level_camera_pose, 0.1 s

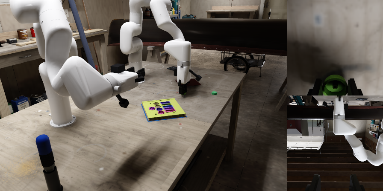R -41 257 820, 53 0 85, -85 0 53, 39. L 218 513 1278, 0 100 -1, -53 0 -85, 34. Camera 555, -2 39 92, 100 4 0
R490564455553500585415500553039 L555628569500600499447500415034

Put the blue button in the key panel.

L552624567500600500449500414024
